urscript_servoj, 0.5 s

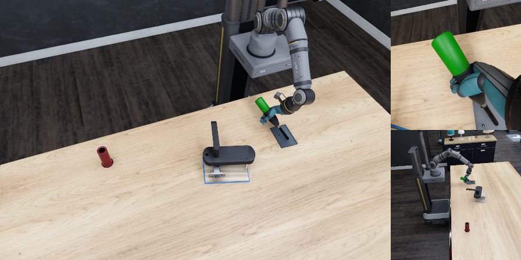R joints 12 50 0 80 -27 70 -128, 468 -203 821, 11 -74 -66, -73 40 -56, 0, tips 14 42 100, 19 49 103, 5 34 101. Torso joints 504. Base. Camera 1120 -767 1789, -58 22 -79, 35 94 0
servoj([0.2102, 0.8662, 0.0065, 1.3889, -0.4681, 1.2279, -2.2268])
rq_move(255)
set_thumb([0.014, 0.042, 0.100])
set_index([0.019, 0.049, 0.103])
set_middle([0.005, 0.034, 0.101])
set_torso([0.504])
set_base([0.000, 0.000, 0.0000])

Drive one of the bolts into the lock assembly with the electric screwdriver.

servoj([0.2044, 0.8919, 0.0122, 1.3536, -0.4605, 1.2444, -2.2230])
set_thumb([0.005, 0.052, 0.095])
set_index([0.019, 0.045, 0.101])
set_middle([0.005, 0.037, 0.104])
